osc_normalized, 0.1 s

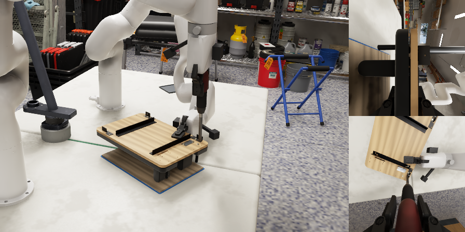R 508 -53 283, 4 9 -100, 10 99 9, 41. L 447 -18 83, -14 -99 -2, -1 -2 100, 24. Camera 670 -1010 610, -22 89 -40, 96 26 5

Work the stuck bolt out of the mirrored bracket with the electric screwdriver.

[-0.001, 0.002, -0.001, 0.013, 0.022, -0.339, 0.09, 0.000, 0.000, 0.000, 0.000, 0.000, 0.000, 0.99]
